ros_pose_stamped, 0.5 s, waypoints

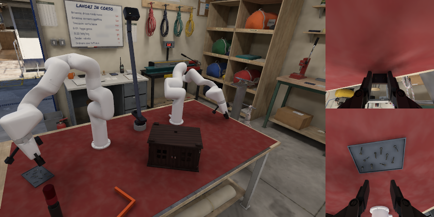R 164 -676 95, -6 19 -98, -96 -29 0, 45. L 232 787 30, 25 38 -89, -85 53 -1, 32. Camera 1110 -556 762, -74 52 -42, 55 83 5
right_pose: {position: {x: 0.1644, y: -0.6764, z: 0.0951}, orientation: {x: -0.800, y: 0.591, z: 0.083, w: 0.060}}
right_gripper: {position: 0.0446}
left_pose: {position: {x: 0.2324, y: 0.7868, z: 0.0304}, orientation: {x: -0.471, y: 0.850, z: 0.110, w: 0.208}}
left_gripper: {position: 0.0324}

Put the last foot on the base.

left_pose: {position: {x: 0.2528, y: 0.7323, z: 0.1019}, orientation: {x: -0.669, y: 0.703, z: 0.116, w: 0.209}}
left_gripper: {position: 0.0211}
